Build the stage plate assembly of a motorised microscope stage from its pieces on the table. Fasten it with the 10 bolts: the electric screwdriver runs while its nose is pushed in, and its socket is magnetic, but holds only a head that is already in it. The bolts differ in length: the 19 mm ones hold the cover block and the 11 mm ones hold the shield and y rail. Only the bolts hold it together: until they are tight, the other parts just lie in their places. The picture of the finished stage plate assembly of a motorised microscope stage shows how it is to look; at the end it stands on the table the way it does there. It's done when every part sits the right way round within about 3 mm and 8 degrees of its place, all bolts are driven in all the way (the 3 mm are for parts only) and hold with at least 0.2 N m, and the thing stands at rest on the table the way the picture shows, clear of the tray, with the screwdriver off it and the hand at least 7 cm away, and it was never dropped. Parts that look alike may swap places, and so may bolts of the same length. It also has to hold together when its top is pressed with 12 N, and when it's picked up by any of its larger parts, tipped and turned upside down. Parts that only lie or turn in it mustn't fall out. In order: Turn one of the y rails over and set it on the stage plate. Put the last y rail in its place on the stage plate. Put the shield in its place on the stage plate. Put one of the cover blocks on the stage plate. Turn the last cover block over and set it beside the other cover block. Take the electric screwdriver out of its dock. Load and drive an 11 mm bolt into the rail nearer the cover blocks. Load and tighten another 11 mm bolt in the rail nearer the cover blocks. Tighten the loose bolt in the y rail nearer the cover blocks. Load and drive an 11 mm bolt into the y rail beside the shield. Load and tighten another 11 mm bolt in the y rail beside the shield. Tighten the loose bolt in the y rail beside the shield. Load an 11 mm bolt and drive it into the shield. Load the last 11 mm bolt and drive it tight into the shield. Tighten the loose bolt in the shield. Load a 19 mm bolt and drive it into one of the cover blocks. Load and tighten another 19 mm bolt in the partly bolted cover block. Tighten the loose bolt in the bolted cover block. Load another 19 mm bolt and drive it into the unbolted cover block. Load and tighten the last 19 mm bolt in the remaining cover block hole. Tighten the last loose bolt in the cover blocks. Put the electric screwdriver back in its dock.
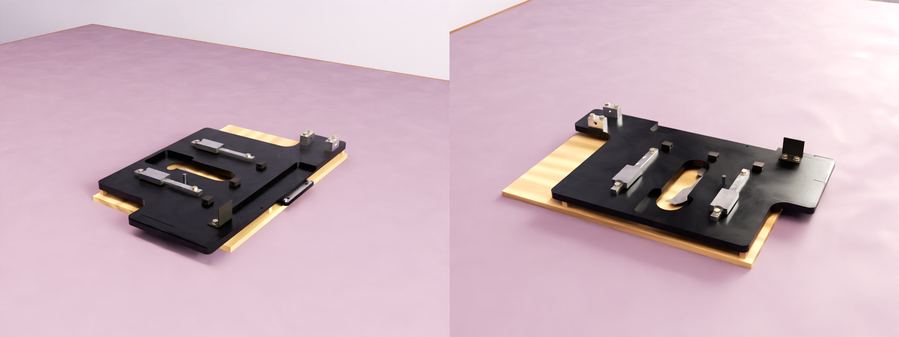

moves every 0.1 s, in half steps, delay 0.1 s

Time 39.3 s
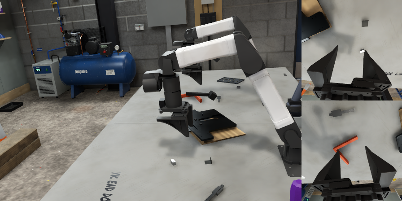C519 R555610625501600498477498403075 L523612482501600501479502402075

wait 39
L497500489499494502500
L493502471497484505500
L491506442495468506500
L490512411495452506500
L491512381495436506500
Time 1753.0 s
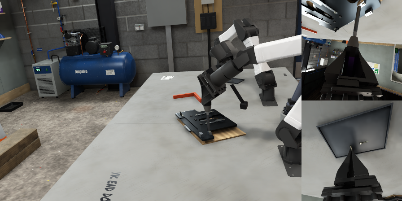C519 R607634707499600497566499425002 L543596516438558553440508421030

R500526494493500498506
hold
hold
hold
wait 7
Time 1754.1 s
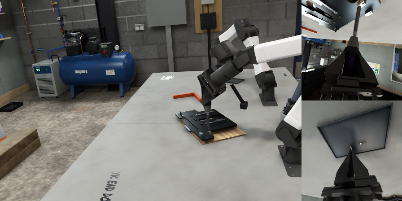C519 R607634707499600497566499425002 L543596516438558553440508421030

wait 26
R499510496496500499500 L485460513510500512500
R497466503502500501500 L485436513512498511500
R487428500506506507500 L485408521516496512500
R474404476505524511500 L485378540521496513500
R459392448501546518500 L483348568532496515500
R446400404494572523500 L480334608546498520500
R435418367484590524500 L484342634555500517500
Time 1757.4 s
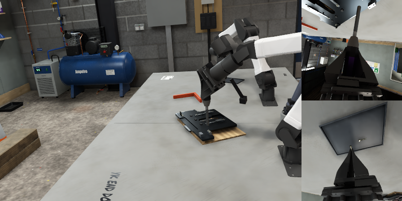C519 R606629706497600498562500422002 L542588518437555555440510421030

R429438348474604525500 L494354648562500513500
R432454337463612524500 L501350656568500511500
R436460337456618522500 L510336658574500509500
R436456342454620520500 L518320657580500507500
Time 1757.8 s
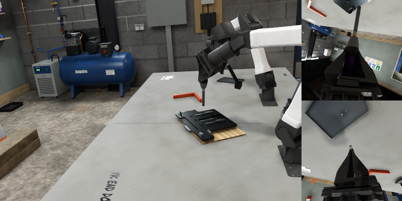C519 R596618691485599497531502405002 L544576535439545565437521425030

R431448341453618516500 L524312649583500504500
R429440335448616516500 L533310643584502502500
R432436328443614511500 L543314637585504497500
R437434325437614506500 L551320629582506494500
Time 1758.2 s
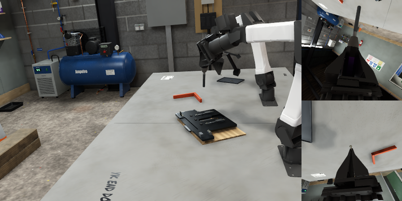C519 R588614672474596490484486402002 L549563555442530576435539435030

R442432327430612504500 L557324619581506490500
R443432333427610499500 L557334606576506490500
R443428340422608496500 L551358593568504490500
R443426346420604491500 L539394582558502493500
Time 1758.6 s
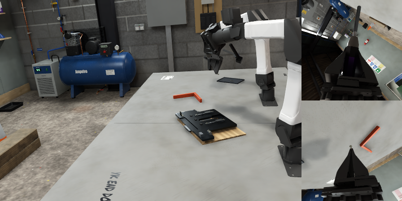C519 R580606651464591482445463425002 L558551572448516584435557449030

R444422350417602487500 L525440568543498496500
R450422354414598484500 L512472553532496497500
R455420363413594480500 L501478539
R462422376411590477500 L495474526525494499500
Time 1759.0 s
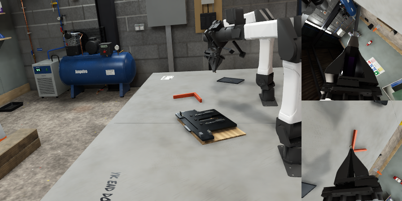C519 R573598632456585471421448467002 L564549582451509587437565457030

R469426390414582472500
R478434406418574470500 L496460514
R487444422424564471500
R493454435433554472500
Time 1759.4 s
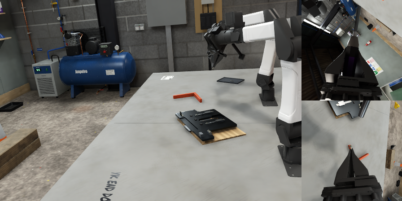C519 R568589617451577460413453514002 L564552584450509586438566457030

R498464444443544476500
R501470454452534479500
R500478465462526484500
R500482473471518488500
